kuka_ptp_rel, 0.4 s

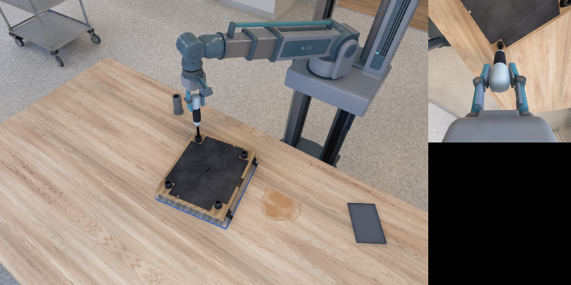R joints 27 104 75 75 0 -104 82, 578 -267 255, -1 1 -100, 94 -33 -1, 36. Torso joints 605. Base. Camera 1216 299 1032, -52 -40 -76, -59 80 -2

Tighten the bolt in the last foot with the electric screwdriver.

PTP_REL {A1 -0.08, A2 0.80, A3 0.9, A4 0.8, A5 0.00, A6 -0.80, A7 0.08}
GRIP(0.0)
